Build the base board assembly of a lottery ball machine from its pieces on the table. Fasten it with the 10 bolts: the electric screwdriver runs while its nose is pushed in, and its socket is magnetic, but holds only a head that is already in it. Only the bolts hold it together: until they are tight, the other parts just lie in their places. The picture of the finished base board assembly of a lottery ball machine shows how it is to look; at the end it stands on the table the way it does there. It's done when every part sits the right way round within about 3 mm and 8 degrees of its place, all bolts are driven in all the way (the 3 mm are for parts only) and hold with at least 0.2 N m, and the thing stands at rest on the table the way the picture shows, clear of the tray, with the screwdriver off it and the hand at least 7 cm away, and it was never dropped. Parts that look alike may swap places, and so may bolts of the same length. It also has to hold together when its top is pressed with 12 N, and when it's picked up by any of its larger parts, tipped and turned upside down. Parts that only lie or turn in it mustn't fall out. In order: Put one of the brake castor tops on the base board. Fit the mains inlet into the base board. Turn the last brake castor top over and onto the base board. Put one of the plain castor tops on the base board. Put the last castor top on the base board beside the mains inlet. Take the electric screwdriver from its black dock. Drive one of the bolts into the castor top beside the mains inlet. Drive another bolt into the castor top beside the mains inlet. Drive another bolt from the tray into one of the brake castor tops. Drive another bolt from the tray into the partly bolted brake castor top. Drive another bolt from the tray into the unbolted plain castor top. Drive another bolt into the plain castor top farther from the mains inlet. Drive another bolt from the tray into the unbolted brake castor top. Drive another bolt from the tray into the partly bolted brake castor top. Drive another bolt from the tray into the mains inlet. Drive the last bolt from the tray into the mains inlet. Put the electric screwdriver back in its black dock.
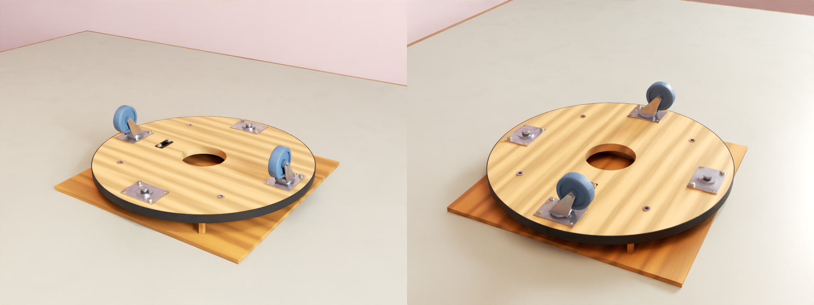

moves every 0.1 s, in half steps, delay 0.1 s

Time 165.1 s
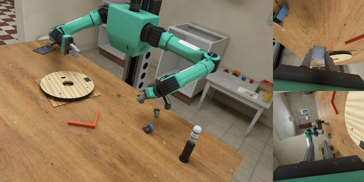C530 R440630544575517436488599512027e376651665 L529655497447571546423482439035e625603537

L397472554533492528500
L396474555533492528500
L397476554533494526500e459500465
Re497502495 L397470550533496526500
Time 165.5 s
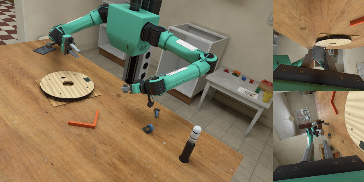C530 R440630544575517436488599512027e376650665 L509650508434549557429484431035e620603532

L400470548532494523500e449502462
Re497504495 L402470547532494523500
L402470549530496523500e439502460
L404478547530498521500
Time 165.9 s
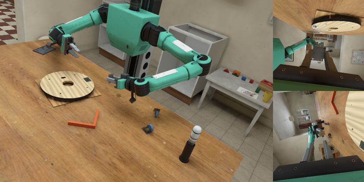C530 R440631544575517436488599512027e376649665 L488644518426523564433490426035e610604525

L404472545526498520500
R502502502 L403478545527498518500
L402474547525498518500e421526467
L404474549521498515500
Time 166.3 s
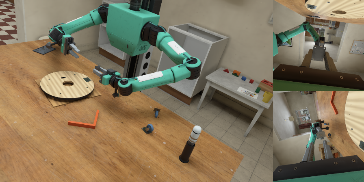C530 R440630544575517436488599512027e376649665 L467638527425498566434496425035e595608517

L414474547518498512500
L429476544514500511500
L445482537509500508500
L462490527
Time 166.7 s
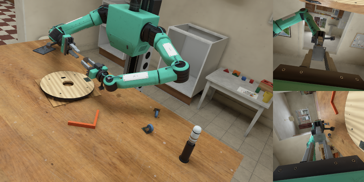C530 R440630544575517436488599512027e376650665 L450633537426483565434500424035e580613512

L478494518
hold
L500498502
hold
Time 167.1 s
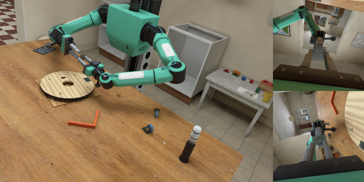C530 R440630544575517436488599512027e376650665 L445633540425483564435500424035e576615511

hold
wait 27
R504500501498500502496
R511502496498502502500
R519504490500504502494
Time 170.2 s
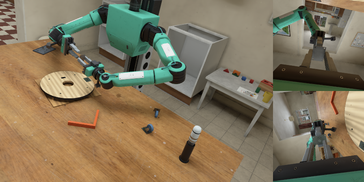C530 R440631544575517436488599511023e376650665 L445633540425483564435500424035e576615511

R522506484498506502500
R522506484498506502500
R517506487
R512502492
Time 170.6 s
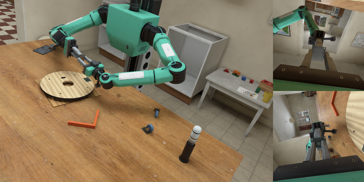C530 R444632540572517433487599511017e377650662 L445633540425483564435500424035e576615511

hold
L499498504
hold
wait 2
R502498502500500500483
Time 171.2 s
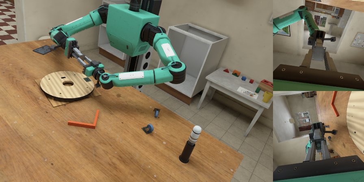C530 R445633539572517432487599511017e377650661 L445633540425483564435500424035e576615511

hold
hold
hold
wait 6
L499498504500500500517
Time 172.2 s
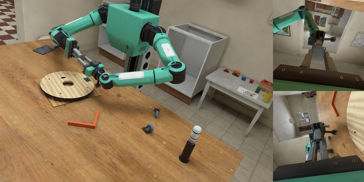C530 R445633539572517432487599511009e377650661 L445633540425483564435500424035e576615511

hold
hold
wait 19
L502498502
R494496509 L509500494
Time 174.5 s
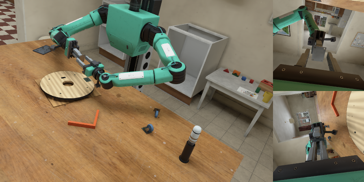C530 R446633539572517433487599511009e377650661 L445633540425483564435500424052e576615511

R482496517 L521502486
R467502511505500505500 L536504477494498501500
R453514498514500511500 L547506471483498503500
R445528478528502522500 L552508468464498507500e539472508
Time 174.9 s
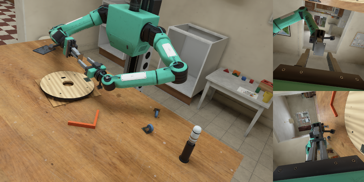C530 R442633541571519433485598512009e376649663 L450633536425483564435499424052e580614512

R442542463538502533500 L549510472443496510503
R442548455544502542500 L546508477430498514500
R442550455550504545500 L541510482428504513495
R442548457551506548500 L539508482428508511500
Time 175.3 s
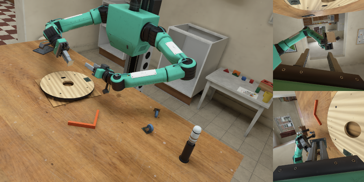C530 R428643532561556444461583541009e373629649 L462636529424506565439459433053e592607515

R445546462551506550500 L536506483428512511500
R445546462550508552500 L536504485428516511500
R445548460550508552500 L536504485430520510500
R445552462545506547500 L538506486431526508500
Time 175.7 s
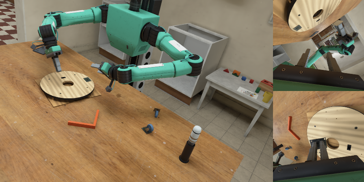C530 R417653524536587467442549566009e379615633 L468638526428531562439429465049e596602517

R450554467538506541500 L535506487433530508503e509476506
R460554477530506533500e587488420 L535506487435534507500
R474548486519504525500 L536504485436536505495e505482503
R489538496509500514500 L537502488438540503500
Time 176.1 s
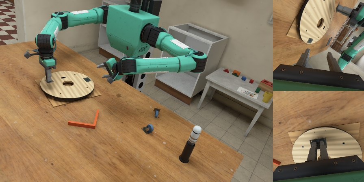C530 R406665516507600495437508577009e396608613 L477640522438556554443420518052e600597519

R500536502503500505500 L537506490441544500500
R500520502 L535502487443548498500
L538504486446550497500
L542502484450552495500
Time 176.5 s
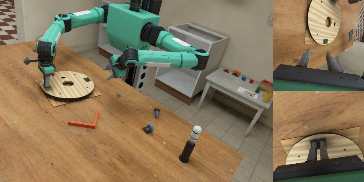C530 R404672515500600500437500578009e401610609 L485641518453578541459439568047e601595520

L544500485453554492500
L543500483455556488500e492484498
L541500482458558487503
L545498481461560483500
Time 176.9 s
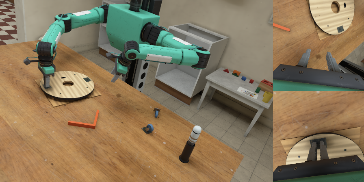C530 R405672515501600500437501578009e402610609 L494642514471592526492471595047e601592520

L549496480465562480495
L549496480472556480500
L547496483478548481500
L537496490483536486500e505492503
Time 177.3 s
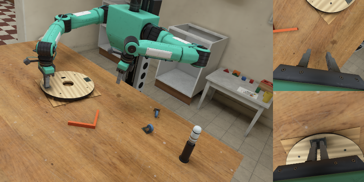C530 R405672515501600500437501578009e401610609 L505642509491599508533495594046e601591521

L526496493490522490500
L515496497495510495500
L506498501498504498500
hold
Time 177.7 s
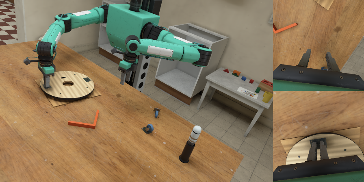C530 R405672515501600500437501578009e402610609 L511641507499600501551500586046e603590521

hold
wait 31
R501500504
R499506504500500502500
R497512505
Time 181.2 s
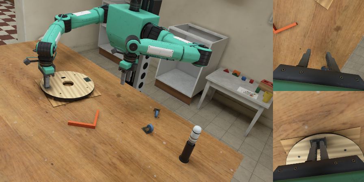C530 R405672515500600500437501578009e401610609 L511641507500600500551500586046e603590521

R497512503500498502500
R497508503
R500504502500500500500
hold
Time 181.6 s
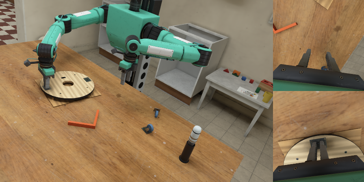C530 R404674515499600500437500577009e402611609 L511641507500600500551500586046e603590521

hold
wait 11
R500502502
R500500502500500500516
hold
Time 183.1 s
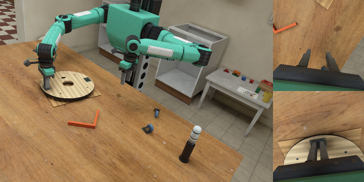C530 R404674515500600500437500577009e402611609 L511641507500600500551500586046e603590521

R502500502 L500498502
hold
hold
hold
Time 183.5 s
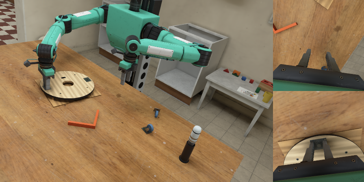C530 R404675515500600500437500577025e402611609 L511641507500600500551500586046e603590521

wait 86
R499496504 L502498502
R499484504 L508502493500496500500
R496468509500502500504 L518506481500490500505
R490458527500506500500 L531510468500482500500
R481454549498514500500 L542514456500474500507
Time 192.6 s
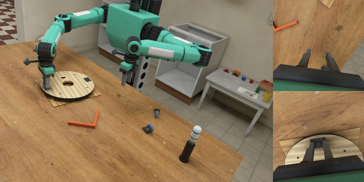C530 R404672516500600500437500578029e401609609 L513642504500600501548500588046e604591522

R470456571498526500500 L553518446498462500500
R464458584500536500500 L561522435498450500512
R462460590500544498500 L566524430500442500500
R462464592500550498504 L568528429500436500504
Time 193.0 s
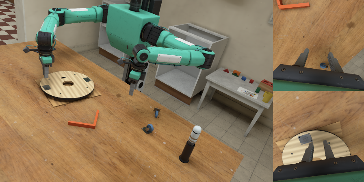C530 R398662529499600499452500588029e386605623 L524647492500600500522500598058e611595526

R460468594500554498500 L566528428498436500500
R459470596500558498503 L565528428498438500504
R457470597500562498500 L562530429498442500500
R455472597500562498503 L561534433498450498500
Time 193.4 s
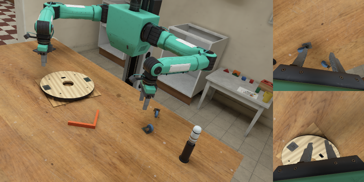C530 R389655552500600499496501600036e370601647 L540654473499600501469499595066e616598529

R455472595502560498500 L551534445498462500500e495498497
R455474595502560498500 L537532459498474500500
R458474593500560500500 L519526478498486500500
R460474594500556500504 L505524495498494500505
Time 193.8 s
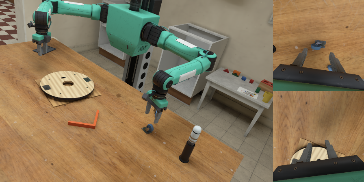C530 R380650569500600500535500594039e364599662 L549661463499600501446499584066e616598529

R460472592500548498500 L500512502
R461472586500542498500 L499502504500500500497
R466476574500534498500
R473480562502524500500
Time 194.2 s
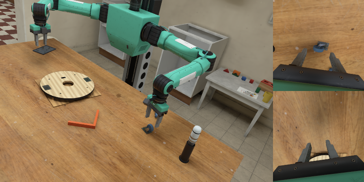C530 R372644589501600499567500574043e360598681 L550665462500600500444500583068e615599528

R483486543502516500500
R490492528500508500504
R494496517500504500500
R498498508500502500497
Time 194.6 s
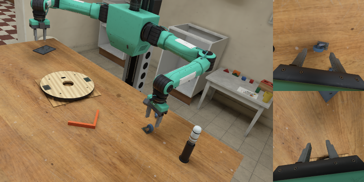C530 R368641598500600500577500564047e360597691 L550665462500600500444499583068e615599528

hold
hold
hold
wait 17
L500498502500500500496
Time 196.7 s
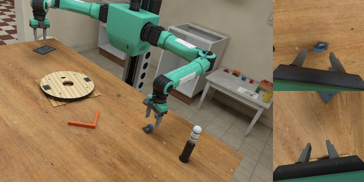C530 R367641599500600500577500563044e360597692 L550665462500600500444499583068e615599528

L502508502
L503518503500500500493
L505530505
L505538505500500498497
